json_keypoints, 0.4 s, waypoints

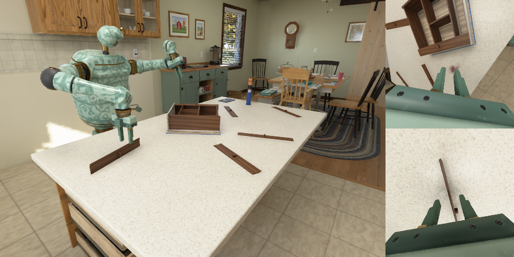R 540 -368 831, -1 -1 -100, 100 -4 -1, 45. L 511 265 1056, 37 1 -93, -91 17 -37, 21. Base. Camera 1214 -1100 1240, -38 86 -35, 91 41 0
{"right": {"points": [540.9, -366.8, 950.5, 507.5, -366.3, 830.7, 572.7, -368.8, 830.3]}, "left": {"points": [465.7, 263.8, 1166.8, 492.1, 268.0, 1048.1, 529.2, 261.1, 1063.0]}, "base": [0.0, 0.0, 0.000]}

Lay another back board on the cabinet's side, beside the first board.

{"right": {"points": [541.6, -367.3, 917.8, 511.4, -366.5, 797.9, 570.7, -368.8, 797.7]}, "left": {"points": [465.7, 263.7, 1166.8, 492.0, 267.9, 1048.1, 529.1, 261.0, 1063.0]}}
